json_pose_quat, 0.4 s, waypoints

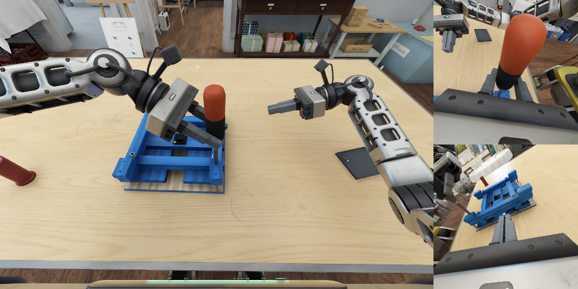R 500 -163 127, 2 95 -32, 97 -9 -23, 2. L 336 -2 203, -23 -85 -48, -97 26 0, 36. Base. Head 0 52. Camera 115 0 452, 62 0 -79, 0 -100 0
{"right": {"position": [0.500, -0.163, 0.127], "rotation": [0.458, -0.644, -0.493, -0.364], "gripper": 0.002}, "left": {"position": [0.336, -0.002, 0.203], "rotation": [0.406, 0.525, -0.680, 0.310], "gripper": 0.036}, "base": [0.000, 0.000, 0.000], "head": [0.001, 0.909]}

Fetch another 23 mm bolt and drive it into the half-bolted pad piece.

{"right": {"position": [0.513, -0.101, 0.133], "rotation": [0.483, -0.535, -0.511, -0.469], "gripper": 0.000}, "left": {"position": [0.336, -0.002, 0.199], "rotation": [0.406, 0.526, -0.681, 0.308], "gripper": 0.026}}
